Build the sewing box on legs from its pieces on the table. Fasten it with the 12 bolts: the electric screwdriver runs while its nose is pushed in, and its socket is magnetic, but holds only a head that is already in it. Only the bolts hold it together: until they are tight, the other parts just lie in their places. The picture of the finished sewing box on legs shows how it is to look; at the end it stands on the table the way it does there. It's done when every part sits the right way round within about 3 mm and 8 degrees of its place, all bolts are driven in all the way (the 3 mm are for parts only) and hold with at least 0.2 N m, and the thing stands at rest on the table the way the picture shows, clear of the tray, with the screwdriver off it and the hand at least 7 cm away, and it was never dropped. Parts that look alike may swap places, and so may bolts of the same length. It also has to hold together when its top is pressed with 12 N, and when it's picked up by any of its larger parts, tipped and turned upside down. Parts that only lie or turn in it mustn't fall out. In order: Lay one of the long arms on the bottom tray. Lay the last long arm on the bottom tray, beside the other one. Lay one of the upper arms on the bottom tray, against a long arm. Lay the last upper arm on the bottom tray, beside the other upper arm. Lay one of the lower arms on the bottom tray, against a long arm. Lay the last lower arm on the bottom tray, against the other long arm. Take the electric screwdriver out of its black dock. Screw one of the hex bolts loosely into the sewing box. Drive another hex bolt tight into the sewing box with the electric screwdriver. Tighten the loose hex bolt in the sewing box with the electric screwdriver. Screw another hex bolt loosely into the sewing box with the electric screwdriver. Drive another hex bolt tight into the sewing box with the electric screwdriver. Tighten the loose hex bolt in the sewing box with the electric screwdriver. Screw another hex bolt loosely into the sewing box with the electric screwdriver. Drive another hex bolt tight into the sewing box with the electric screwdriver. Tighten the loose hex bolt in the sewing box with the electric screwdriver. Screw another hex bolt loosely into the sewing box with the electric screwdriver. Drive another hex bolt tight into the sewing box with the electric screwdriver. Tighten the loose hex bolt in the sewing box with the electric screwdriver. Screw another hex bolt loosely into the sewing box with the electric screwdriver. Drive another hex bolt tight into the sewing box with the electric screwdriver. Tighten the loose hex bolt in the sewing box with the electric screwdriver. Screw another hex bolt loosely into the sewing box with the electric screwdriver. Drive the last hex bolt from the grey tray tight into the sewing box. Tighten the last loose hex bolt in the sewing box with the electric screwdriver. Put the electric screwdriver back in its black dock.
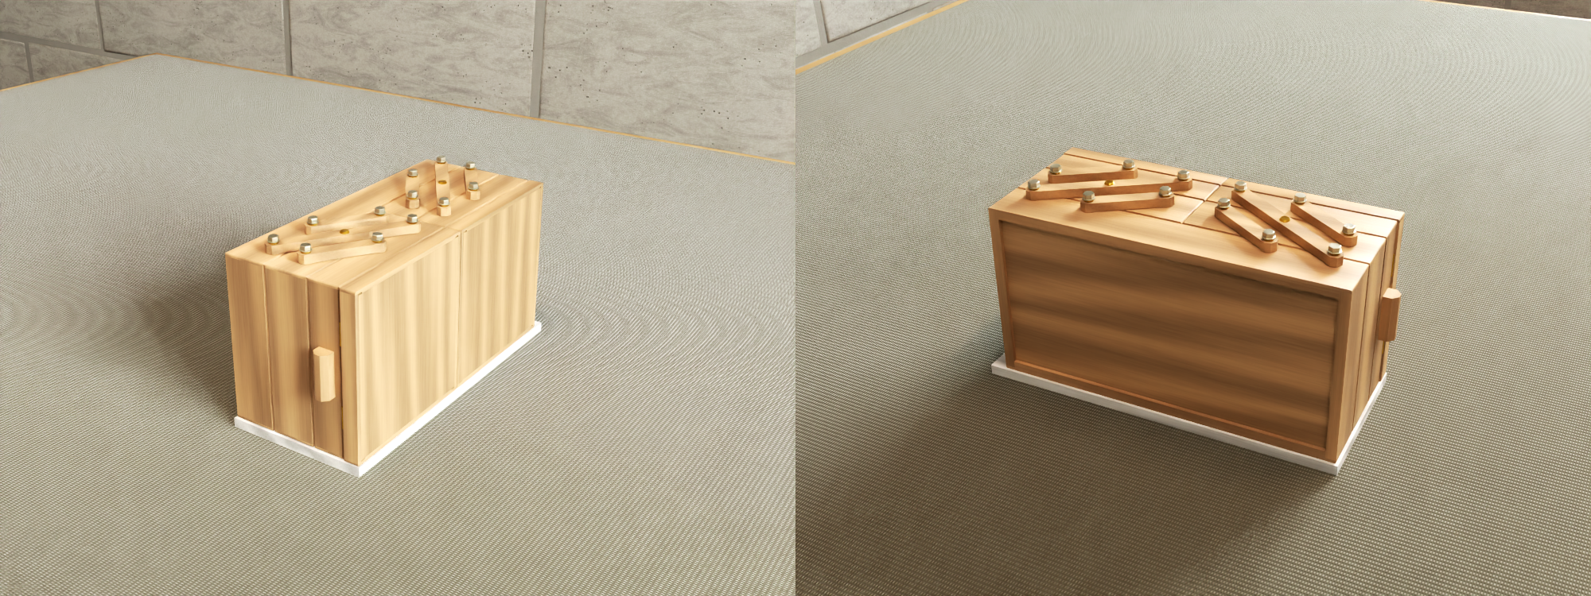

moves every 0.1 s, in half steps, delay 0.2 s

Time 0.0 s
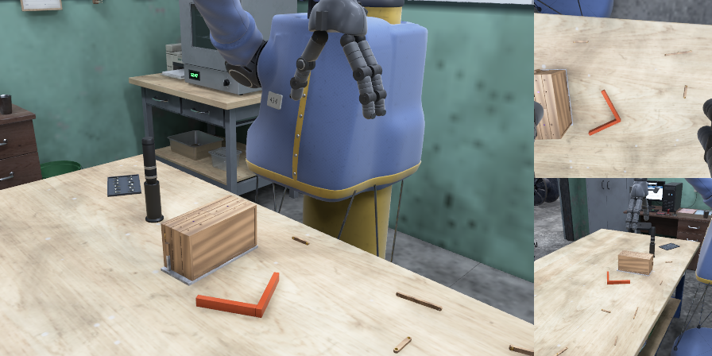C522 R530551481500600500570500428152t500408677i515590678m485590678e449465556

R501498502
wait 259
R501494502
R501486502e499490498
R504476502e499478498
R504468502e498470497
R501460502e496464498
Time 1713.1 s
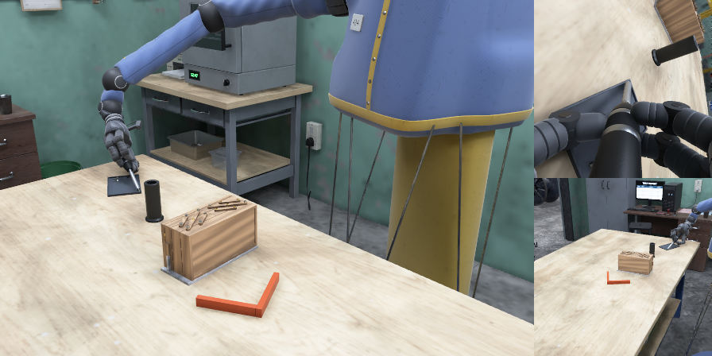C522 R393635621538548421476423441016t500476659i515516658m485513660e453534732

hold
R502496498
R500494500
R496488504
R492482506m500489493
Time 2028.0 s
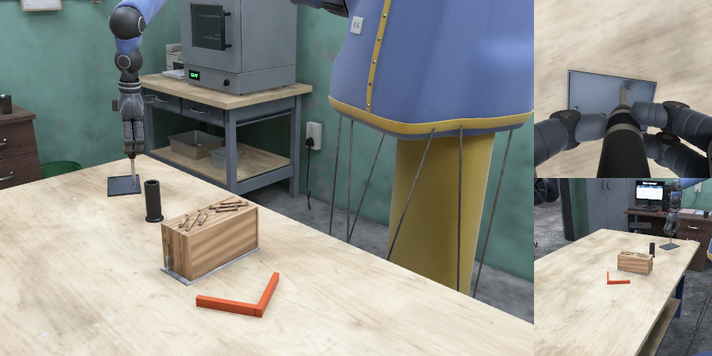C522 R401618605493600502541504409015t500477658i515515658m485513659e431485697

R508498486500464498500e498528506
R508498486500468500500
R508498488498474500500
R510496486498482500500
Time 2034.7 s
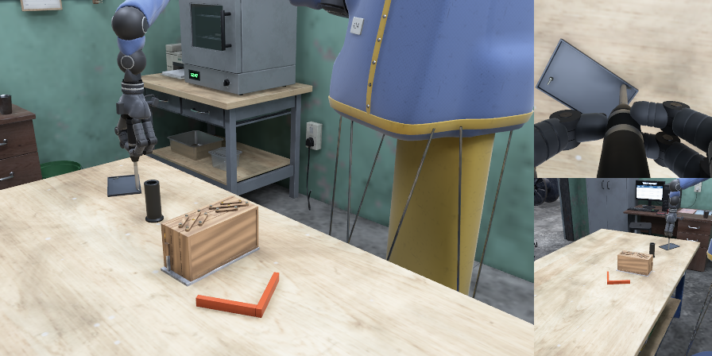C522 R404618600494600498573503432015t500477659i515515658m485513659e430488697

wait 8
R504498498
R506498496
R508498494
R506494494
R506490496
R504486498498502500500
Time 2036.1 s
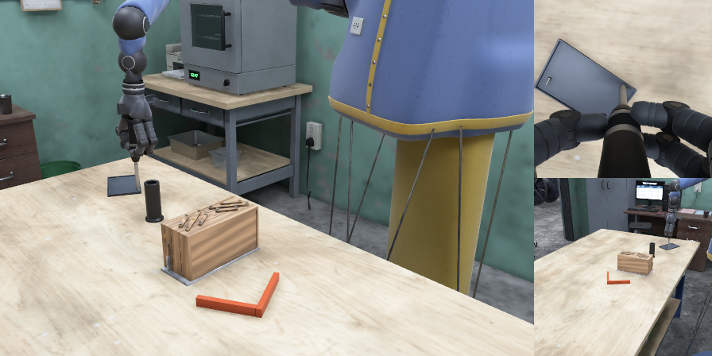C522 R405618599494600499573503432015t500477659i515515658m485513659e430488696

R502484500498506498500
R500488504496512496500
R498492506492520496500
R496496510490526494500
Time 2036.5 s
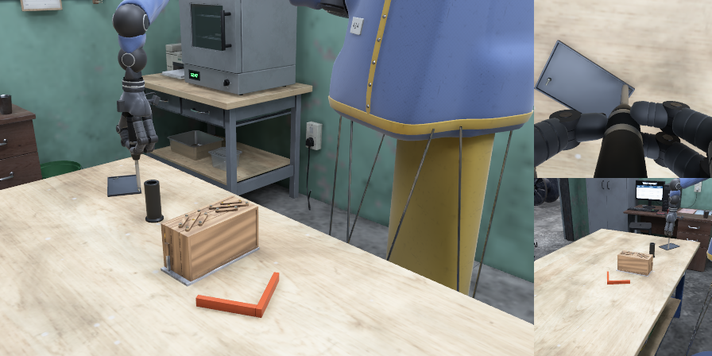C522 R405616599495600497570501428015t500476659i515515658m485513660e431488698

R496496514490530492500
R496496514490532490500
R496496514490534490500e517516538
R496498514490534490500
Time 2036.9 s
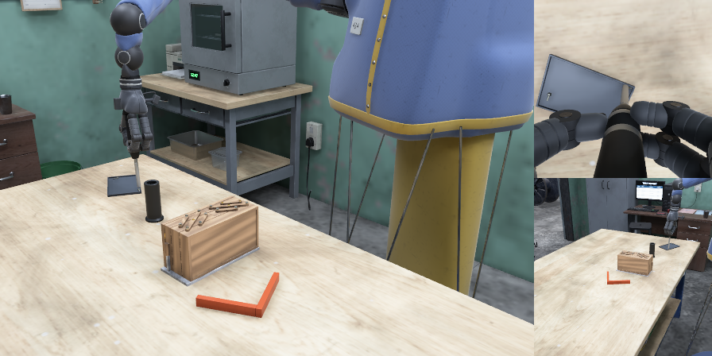C522 R404616602500600490552492415015t500476659i515515658m485513660e434491706

R496498514490532488500
R496498514490532488500
R496500514490532486500
R496500512490532486500e514516528
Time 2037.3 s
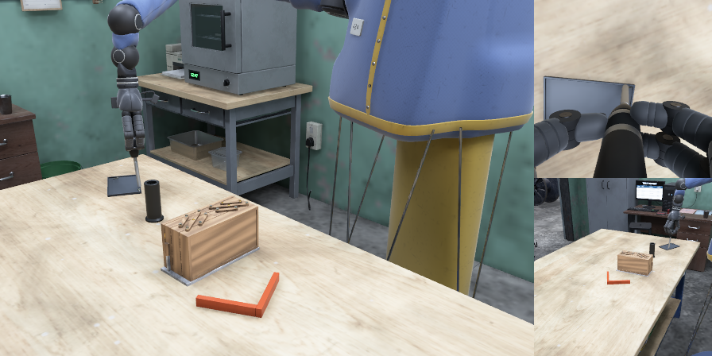C522 R403617605505598482528482406015t500476659i515515658m485513660e438495714

R496500514492532486500
R496498512492532486500
R498502514494532484500
R494500514494532482500
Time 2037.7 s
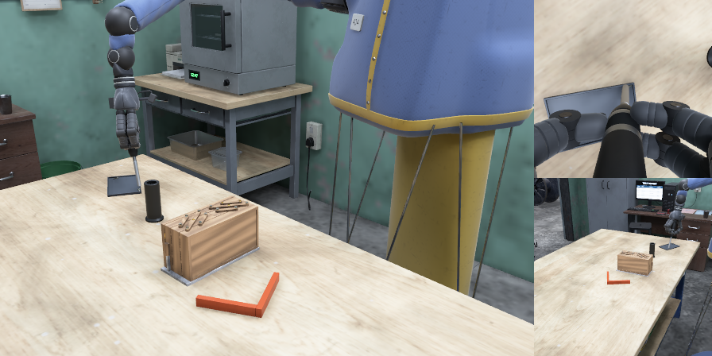C522 R401618608512596473498473404015t500476659i515515658m485513660e441498719

R496500512494530482500
R496500512494530482500
R496502512494530480500
R496504512494530480500
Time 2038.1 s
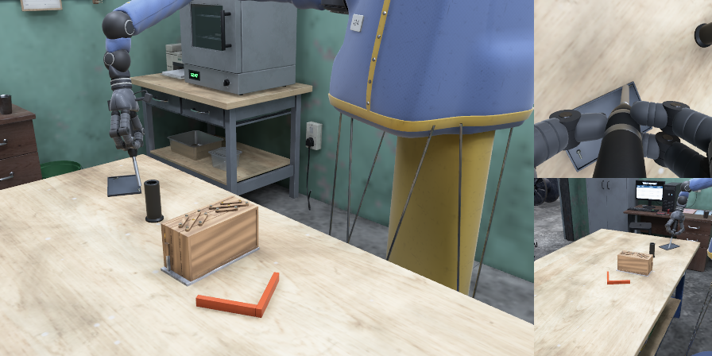C522 R400619610518592466472472408015t500476659i515515658m485513660e443502724

R494502512494528480500
R496504514496528478500
R496502514496528478500e506512508
R496502512496528478500
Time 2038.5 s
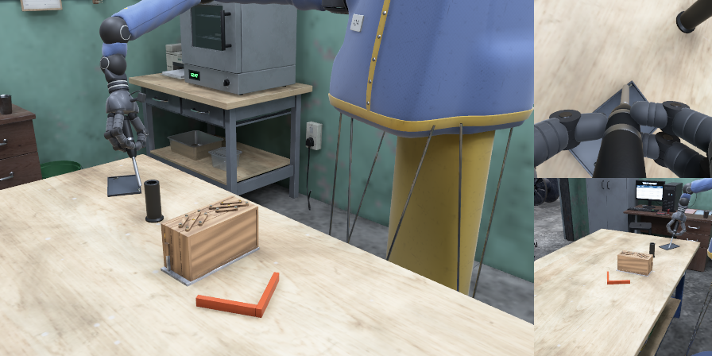C522 R398620613524588459451475417015t500476659i515515658m485513660e445506727

R496504510496528478500
R496506512498526476500
R496504512498526476500
R496504512498526474500
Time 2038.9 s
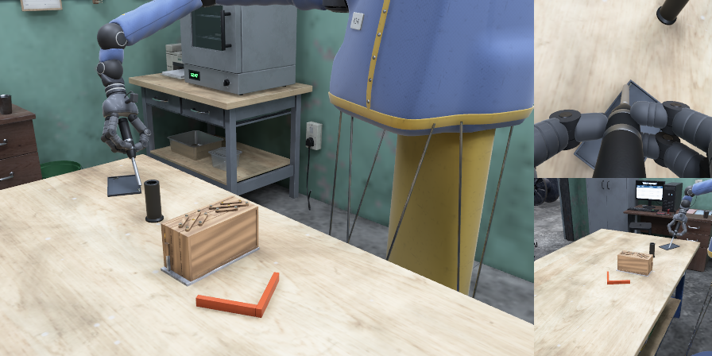C522 R397622615531581451429485431015t500476659i515515658m485513660e447509728

R498506512498524474500
R496506510498524474500
R496506510500524474500t500512494
R498508512500522472500
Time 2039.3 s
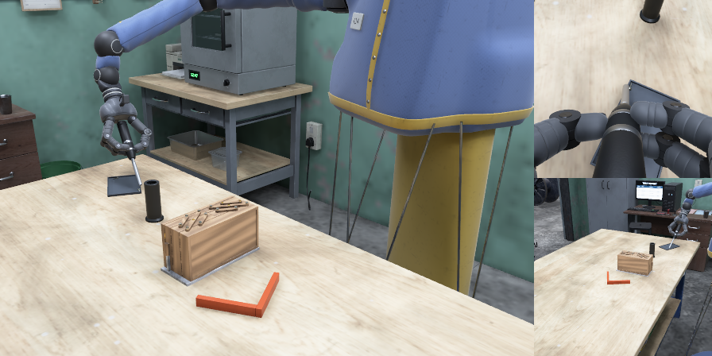C522 R396624617536575444417498444015t500476659i515515658m485513660e447513729

R498506510500522472500
R496508510500522472500
R496508508500522470500e492520490
R498508508500520470500
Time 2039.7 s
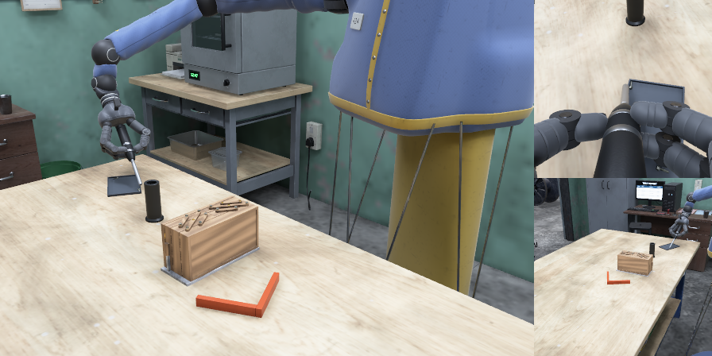C522 R395626620541567438410517459015t500476659i515515658m485513660e447518728

R498506508500518470500t500511495
R498508508500518470500
R500512508502518470500m500491496
R500508508502516472500
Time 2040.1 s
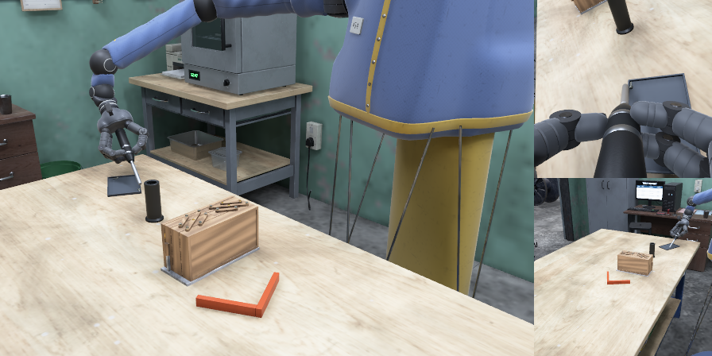C522 R394628622546557432412538472015t500476659i515515658m485513660e446522726

R500506508502514474500
R500504504500510478500
R500504502500508484500
R500500500502504490500i500489494
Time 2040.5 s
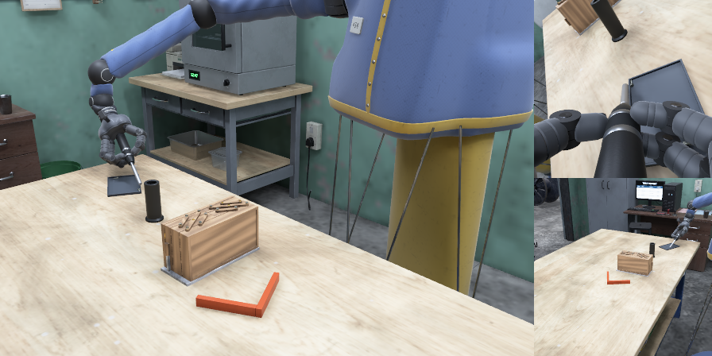C522 R393631623550547427420557482015t500476659i515515658m485513660e445527724

hold
hold
hold
hold
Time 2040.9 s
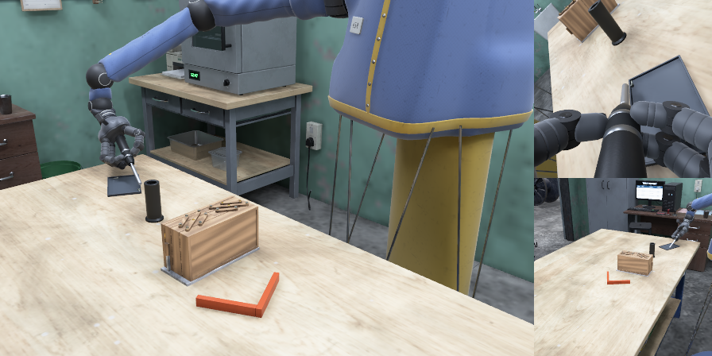C522 R393631623550546427421560483015t500476659i515515658m485513660e444528723

hold
hold
hold
hold
hold
hold
hold
hold
hold
hold
hold
hold
hold
hold
hold
hold
Rm500491495
hold
hold
Ri500490494
hold
hold
hold
hold
hold
hold
hold
hold
hold
hold
hold
hold
hold
hold
hold
hold
hold
hold
hold
hold
hold
hold
hold
hold
hold
hold
hold
hold
hold
hold
hold
hold
hold
hold
Rt500512494i500490495
hold
Rm500490495
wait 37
R500498498
R490504496
R484508492500498500500
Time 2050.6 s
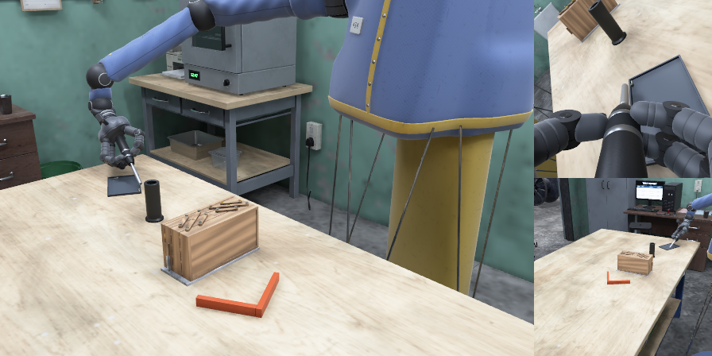C522 R393631623550546427421560483015t500477659i515515658m485513660e444528722

R486508490
R492508492
R502508498500500500500
R510504498m500490494
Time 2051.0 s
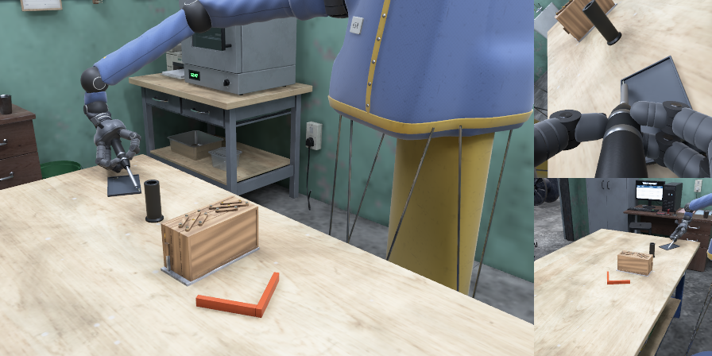C522 R389634622551546427422560482015t500477659i515515658m485513660e441530717

R514500498t500511495m500491495
R514498498
R514498496
R510496494
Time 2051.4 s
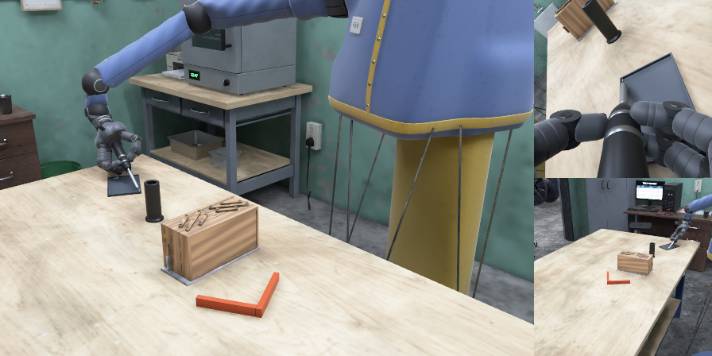C522 R391635622551545427422560482015t500477659i515515658m485514660e441531718

R506496496
hold
hold
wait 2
R504496500
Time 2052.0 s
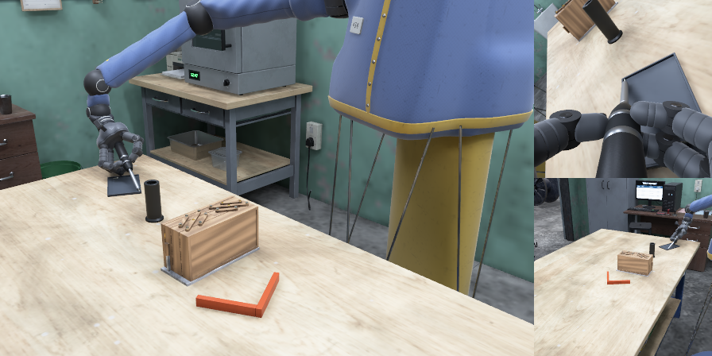C522 R392635621551545427422560482015t500477659i515515658m485514660e442531719

Rm500490494
Ri500491496
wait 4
R504496498
R504496496
hold
hold
R504496496
hold
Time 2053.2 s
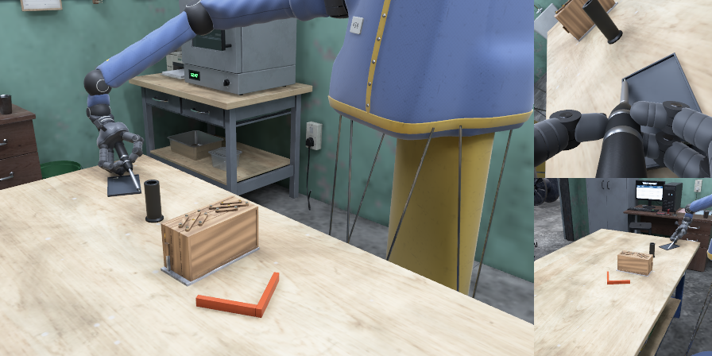C522 R392635621551545427422560482015t500477659i515515658m485514660e442531719

R504496500
hold
hold
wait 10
R504496498496496508500
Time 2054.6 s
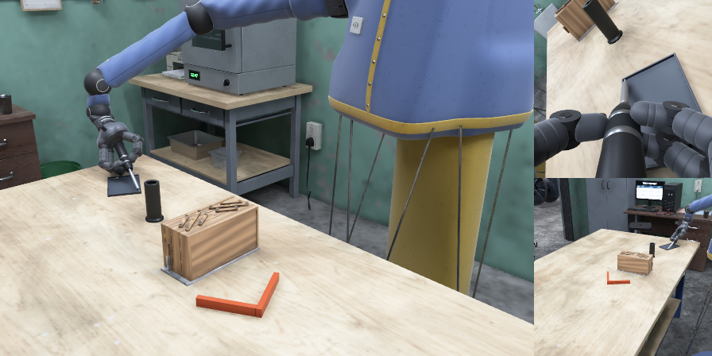C522 R392635621551545427422560482015t500477659i515515658m485514660e442531719

R506496498490490520500
R506496498488486528500
R504496496486484530500
R504496496486484528500i500491497
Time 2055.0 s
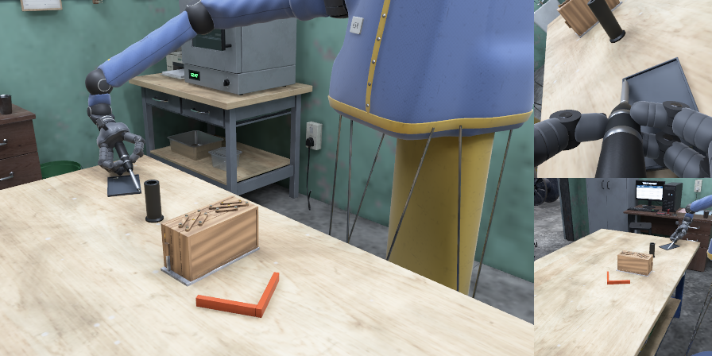C522 R392635621550546427416548474015t500477659i515515658m485514660e443530721

R504496498486484528500
R506496498486484528500
R506496498484484528500
R506496498484486528500
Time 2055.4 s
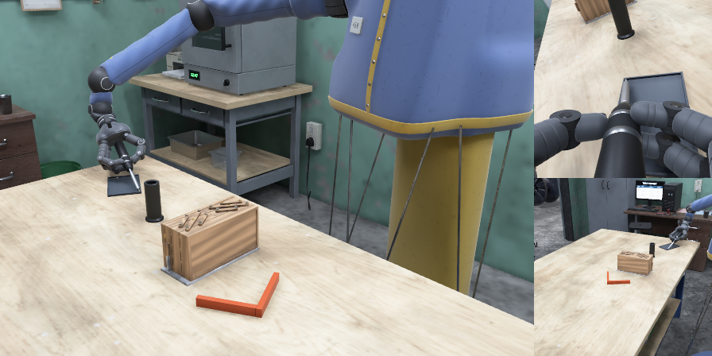C522 R392635621548548427413526459015t500476659i515515658m485513660e444528722

R506496496486486530500m500489493
R504496498486484530500
R504496498486484528500i500492497
R506498498486484528500
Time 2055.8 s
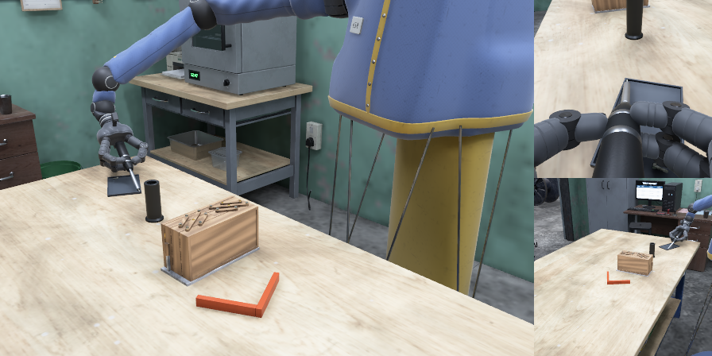C522 R393635621546549426415501448015t500476659i515515658m485513660e445527725

R506498498484484528500t500512494
R506498498484484528500
R506498498486486528500
R504496498486486528500
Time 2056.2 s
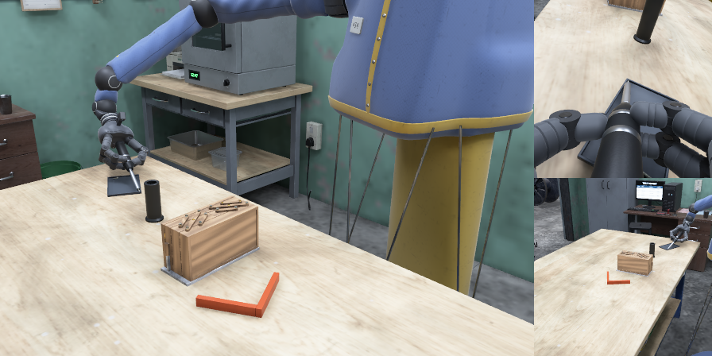C522 R393635621544549425423477440015t500476659i515515658m485513660e447526727

R504496498486484528500
R504498498486484528500
R504498498486484528500
R504498498484484530500
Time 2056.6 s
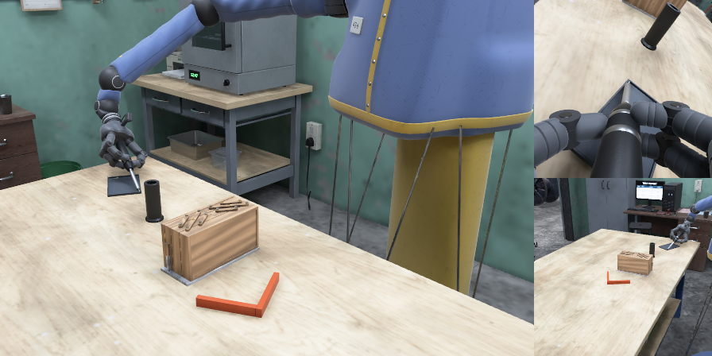C522 R393635621542549424437455436015t500476659i515515658m485513660e448525728

R506498498484486530500
R506498498486486528500
R504496498486484528500
R504498498486484528500
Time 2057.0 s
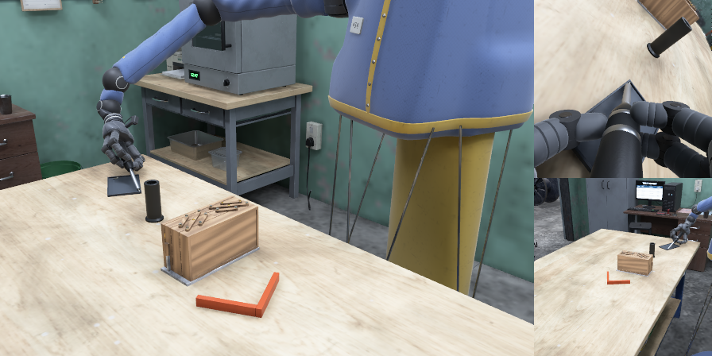C522 R393635621540549422458434438015t500476659i515515658m485513659e449524730

R504498498486486528500
R504498498490490520500
hold
R504496498500498502500
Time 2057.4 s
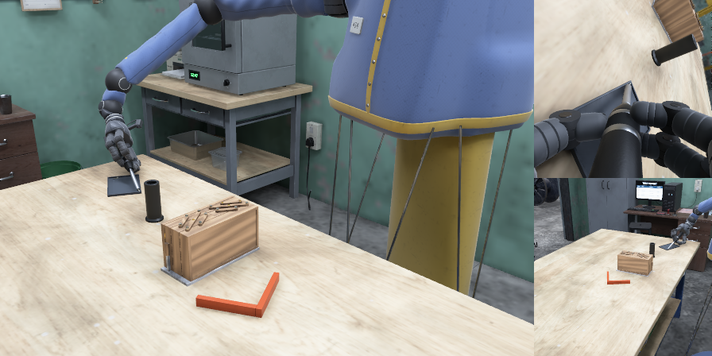C522 R393635621538548421475423441015t500476659i515515658m485513659e450524731

hold
Re522606500
Rm500490494
hold
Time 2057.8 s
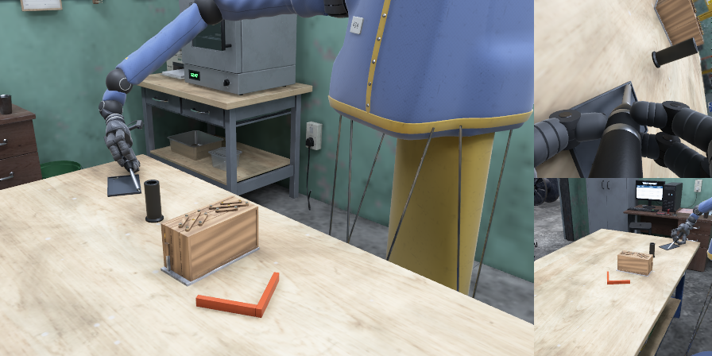C522 R393635621538548421476422442015t500476659i515515658m485513659e450526731

R508500504
hold
hold
hold
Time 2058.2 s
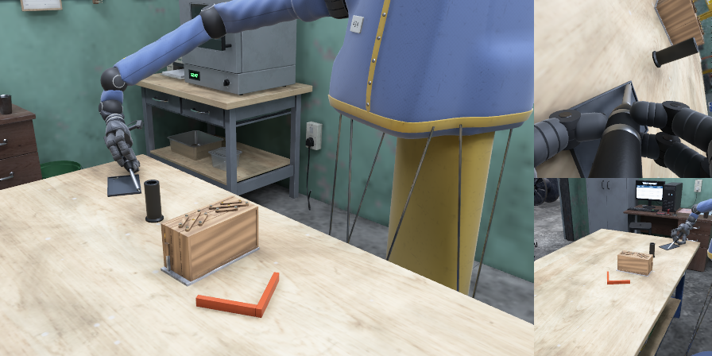C522 R393635621538548421476422442015t500476659i515515658m485513659e454536732

hold
R502494500
R498490502
R494486504
R492480502t500512493m500489493
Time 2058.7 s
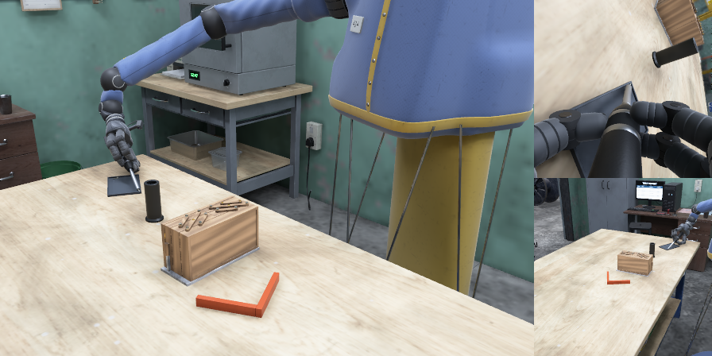C522 R393635621539548421476422442015t500476659i515515658m485513659e453536732

R492476496504498500500
R494474490506498502500m500489494
R498482492
hold
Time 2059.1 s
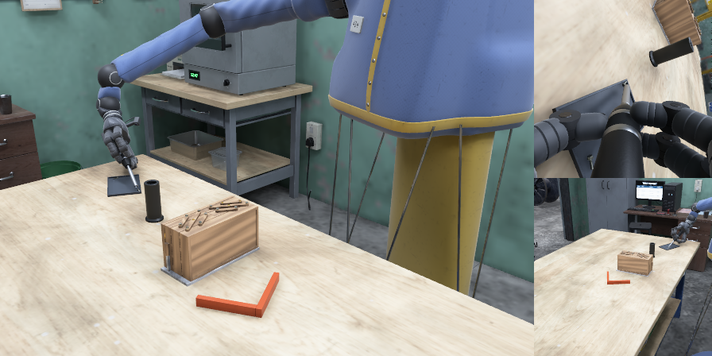C522 R391631621539549422477424440015t500476659i515515658m485513659e452534731

hold
hold
hold
hold
hold
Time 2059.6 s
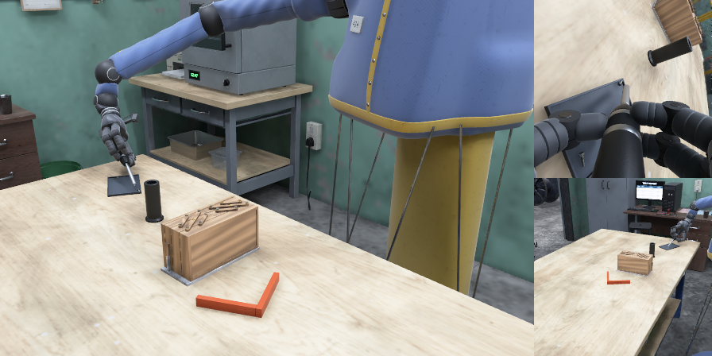C522 R390630621539550423477424439015t500476659i515515658m485513659e452534731

hold
hold
hold
hold
hold
hold
hold
hold
hold
hold
hold
hold
hold
Ri500493497
hold
hold
hold
hold
hold
hold
hold
hold
hold
hold
hold
hold
hold
hold
hold
hold
hold
Rt500513493
hold
hold
hold
hold
hold
hold
hold
hold
hold
hold
hold
hold
hold
hold
hold
hold
Rm500490495
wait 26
Ri500493498
hold
hold
hold
hold
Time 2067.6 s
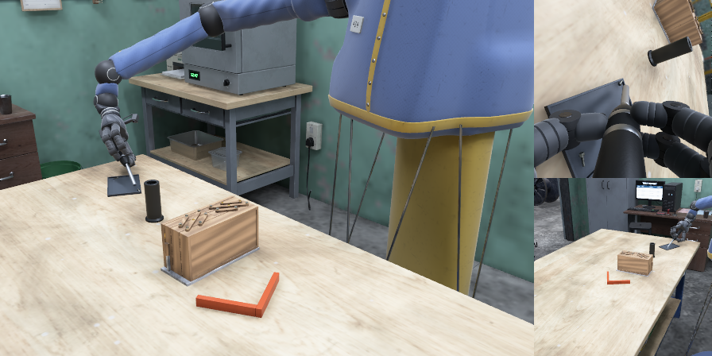C522 R390630621539550423477424439015t500476659i515515659m485513660e452534731

Ri500492497
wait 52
R504496498504504494500
R504496498508508486500
R504496500512510480500
R504494500514512476500
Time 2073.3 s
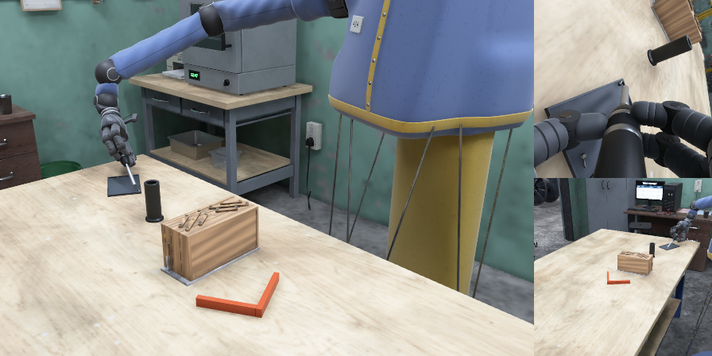C522 R391631621539550423471427438015t500476659i515515658m485513660e452534731

R504494500514514472500
R504496500516516472500
R504496500516514472500
R506496498516514472500
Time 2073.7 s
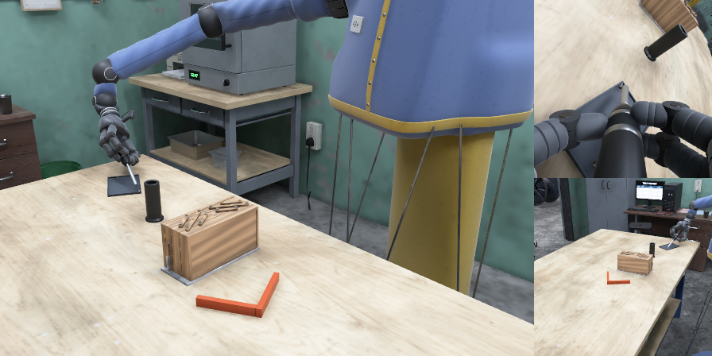C522 R391630621541550424451442435015t500476659i515515659m485513660e451536729

R504496498516514472500i500492496
R504496500516514472500
R504496500516514472500e488502484
R506496500516514472500
